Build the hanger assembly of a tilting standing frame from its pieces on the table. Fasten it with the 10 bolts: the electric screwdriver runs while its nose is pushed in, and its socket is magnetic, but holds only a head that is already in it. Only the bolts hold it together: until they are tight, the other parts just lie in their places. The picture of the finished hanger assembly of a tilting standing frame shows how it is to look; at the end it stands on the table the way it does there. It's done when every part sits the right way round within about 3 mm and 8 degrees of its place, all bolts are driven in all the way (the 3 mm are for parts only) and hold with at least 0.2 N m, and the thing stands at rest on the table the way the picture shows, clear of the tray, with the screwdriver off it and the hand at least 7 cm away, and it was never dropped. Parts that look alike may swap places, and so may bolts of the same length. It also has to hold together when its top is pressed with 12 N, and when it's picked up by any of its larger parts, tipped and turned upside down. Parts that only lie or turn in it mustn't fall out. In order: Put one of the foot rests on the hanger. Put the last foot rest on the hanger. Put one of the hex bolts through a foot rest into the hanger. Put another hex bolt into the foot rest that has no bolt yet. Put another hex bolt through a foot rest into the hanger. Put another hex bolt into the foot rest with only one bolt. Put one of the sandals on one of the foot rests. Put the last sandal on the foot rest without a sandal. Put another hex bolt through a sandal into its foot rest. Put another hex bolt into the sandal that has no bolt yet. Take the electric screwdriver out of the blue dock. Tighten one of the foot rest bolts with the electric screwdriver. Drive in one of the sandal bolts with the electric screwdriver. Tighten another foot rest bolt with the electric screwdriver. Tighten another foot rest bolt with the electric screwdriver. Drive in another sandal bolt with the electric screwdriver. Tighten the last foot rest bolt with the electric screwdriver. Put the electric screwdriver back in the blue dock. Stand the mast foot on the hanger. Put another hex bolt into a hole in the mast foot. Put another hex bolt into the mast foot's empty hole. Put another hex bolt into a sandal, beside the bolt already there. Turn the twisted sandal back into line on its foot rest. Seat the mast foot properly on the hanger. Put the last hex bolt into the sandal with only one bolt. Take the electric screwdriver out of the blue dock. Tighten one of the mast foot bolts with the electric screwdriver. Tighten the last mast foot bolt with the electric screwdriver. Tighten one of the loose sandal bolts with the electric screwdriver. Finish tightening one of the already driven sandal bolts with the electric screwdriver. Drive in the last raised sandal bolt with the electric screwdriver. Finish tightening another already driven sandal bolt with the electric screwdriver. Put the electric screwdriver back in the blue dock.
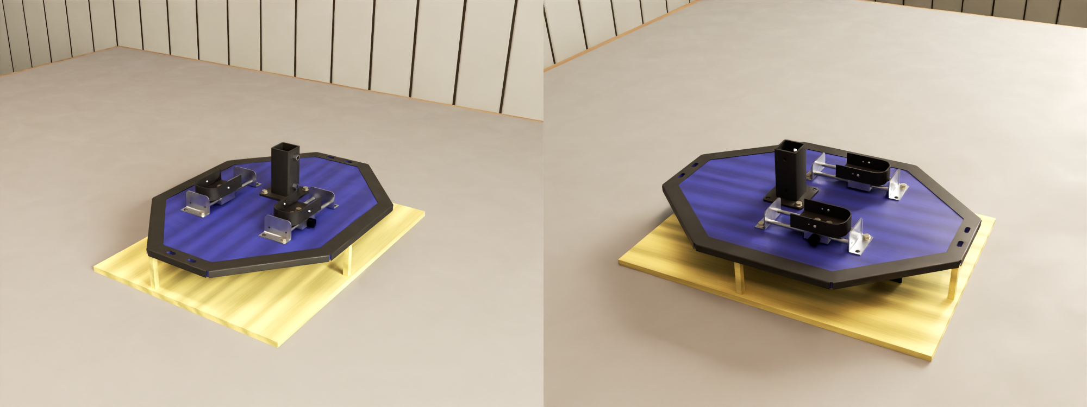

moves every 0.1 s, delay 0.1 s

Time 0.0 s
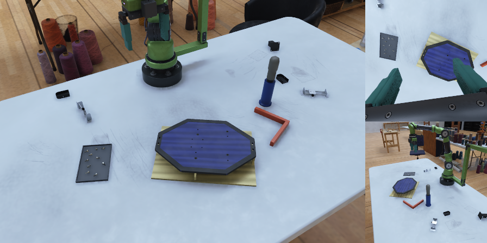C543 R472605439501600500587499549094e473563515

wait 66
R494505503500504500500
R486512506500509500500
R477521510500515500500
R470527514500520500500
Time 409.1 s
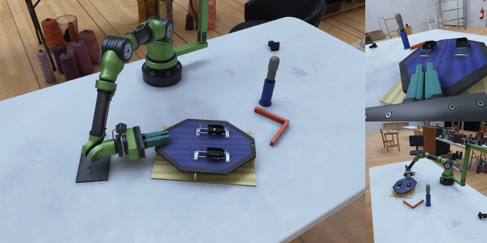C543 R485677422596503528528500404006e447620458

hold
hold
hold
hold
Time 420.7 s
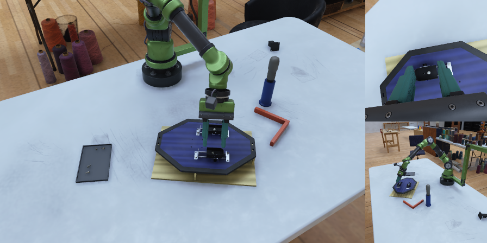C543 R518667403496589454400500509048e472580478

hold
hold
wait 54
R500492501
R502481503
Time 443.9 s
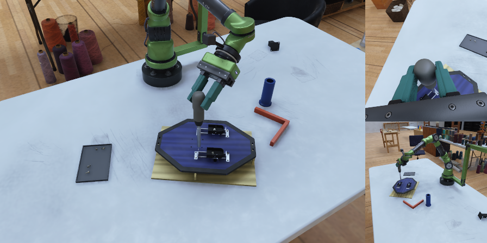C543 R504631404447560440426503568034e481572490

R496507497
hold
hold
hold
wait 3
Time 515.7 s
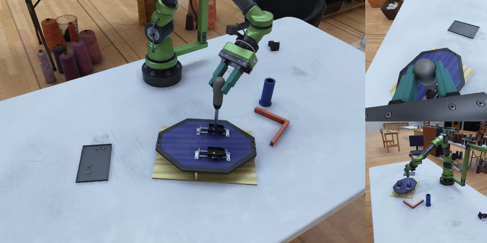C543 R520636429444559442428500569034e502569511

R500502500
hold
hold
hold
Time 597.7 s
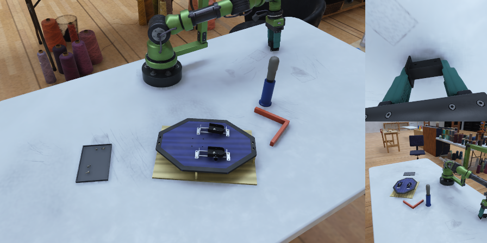C543 R604690587512598484482518597054e548618538

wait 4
R500498500
R500490498500499500500
R499483492500496500500e498491489
R494485476500488500500
R490491460500481500500
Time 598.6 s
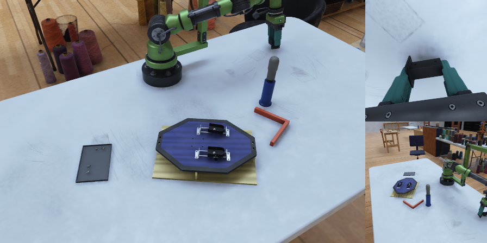C543 R603685582514598485474518595054e547614532

R488496451500476501500
R488499448499474501500e486487443
R488501448499474501500
R488501450500475501500
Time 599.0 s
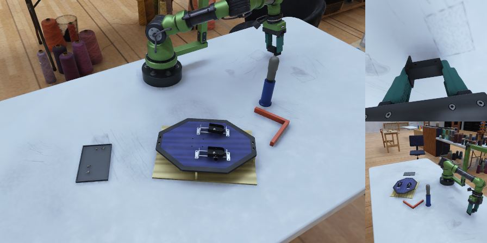C543 R598684563517598490445518581054e543609513

R488502452500476500500
R489505458500479500500
R493511472499486500500e488505475
R497514487499493501500
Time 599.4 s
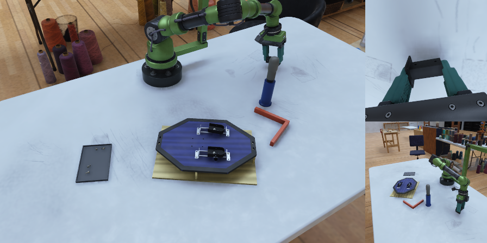C543 R594686544520598496421518559054e533606493

R499510496
R500503499500500500500
hold
hold
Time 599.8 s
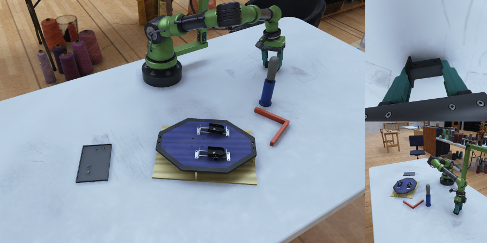C543 R593689542519598497419518556054e533608490

hold
R500500500
R500501499
hold
R500502499
hold
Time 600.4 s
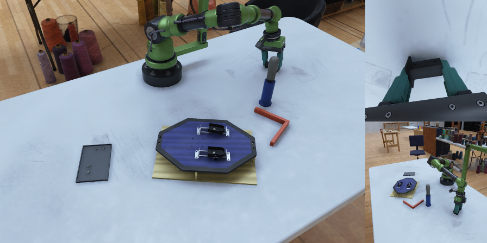C543 R593690542519598497419518556054e533608489

R500502499
R500500500
hold
hold
hold
hold
hold
R500500500500500500519
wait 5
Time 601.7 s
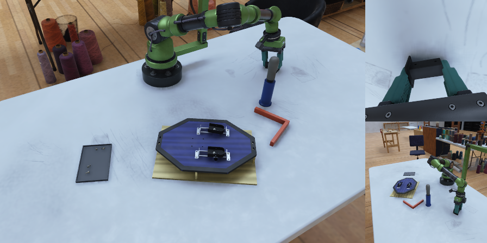C543 R593690542519598496419518556054e533608489

hold
hold
hold
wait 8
R499497500
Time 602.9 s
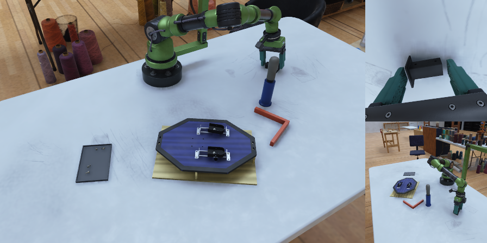C543 R593690542519598496419518556073e533608489

R497488500
R496481500501501500500
R497478500502504499500
R498481500503510499500
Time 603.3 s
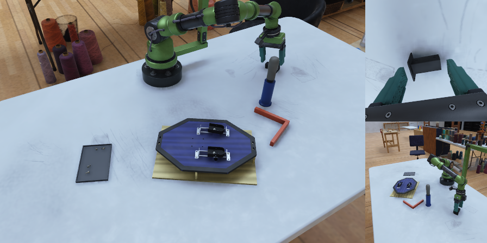C543 R592684542520598497420518557073e531605489

R498488502506517498500
R499495502508523496466e495502492
R499498502508526495500
R499498502508526494500
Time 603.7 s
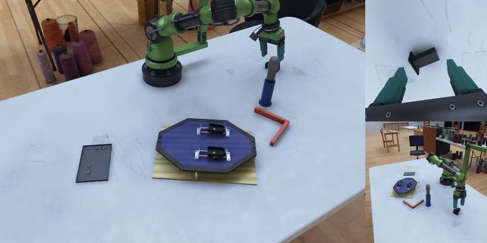C543 R591680543524597500439515578073e528603487

R500497501507526493500
R500497502507526493500e497499497
R500498501506526492500
R500499500505527492500
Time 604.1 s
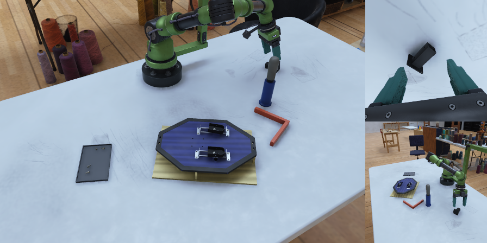C543 R591679543533594499475510596073e526602485

R500498499504527491500e501495506
R499498499503527491500
R499497499502527490500
R499497499501527490500e507494516
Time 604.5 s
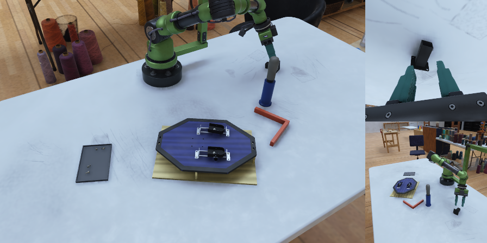C543 R591678543544589488516506599039e526600488

R499497499500526491500
R499498498499523492500
R499498499499518493500
R499499499500513495500
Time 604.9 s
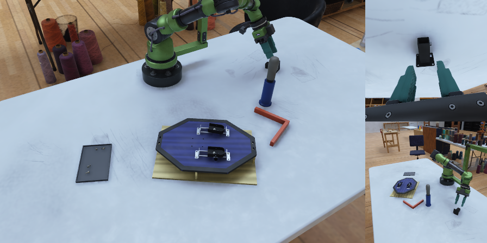C543 R591677542548583470550502586039e530597495

hold
hold
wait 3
Re499495504
Re495485513
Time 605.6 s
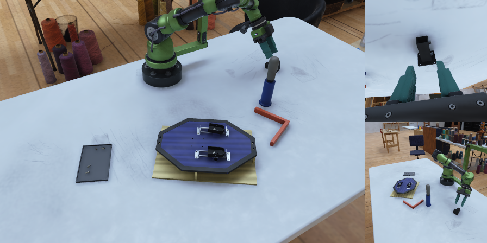C543 R590676542548581467557500582039e531597498

R500500500499500500500e491477520
Re489476523
Re489477524
Re488479524
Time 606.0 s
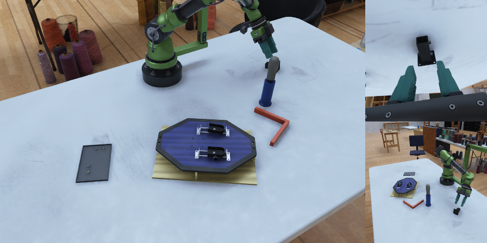C543 R591676542548581466557501582039e528589506

Re488481524
Re491487518
hold
hold
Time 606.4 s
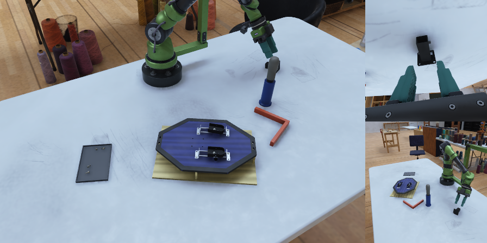C543 R591676542548581466557500582039e523581515

hold
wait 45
R500501500
R500508500
R500517500501501501500
